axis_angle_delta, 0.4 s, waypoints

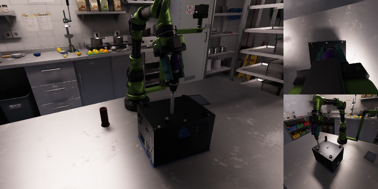R 475 -58 356, 40 1 -91, 0 -100 -1, 35. Camera 886 -369 524, -83 38 -42, 43 90 -3

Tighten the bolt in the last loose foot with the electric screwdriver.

position: 0.1 -0.7 -0.2; rotation: 0.03 0.42 -0.91 0.8; gripper: 0.0
